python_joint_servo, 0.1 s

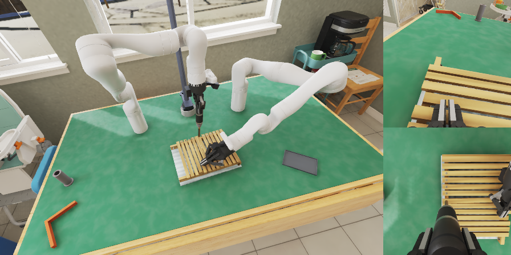R joints 12 45 -87 93 -135 -86 -7, 282 23 263, 0 -1 -100, 100 7 0, 36. L joints -29 79 -62 117 2 0 80, 456 -1 69, 7 -86 -50, -97 -17 15, 3. Camera 908 -95 795, -69 8 -72, 21 97 -10
right.servo_j([0.205, 0.778, -1.513, 1.617, -2.364, -1.504, -0.123])
right.gripper.move(0.036)
left.servo_j([-0.514, 1.370, -1.083, 2.047, 0.031, -0.003, 1.401])
left.gripper.move(0.003)

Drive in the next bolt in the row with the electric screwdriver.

right.servo_j([0.201, 0.779, -1.514, 1.627, -2.363, -1.497, -0.127])
right.gripper.move(0.027)
left.servo_j([-0.512, 1.370, -1.079, 2.045, 0.031, -0.002, 1.400])
left.gripper.move(0.007)
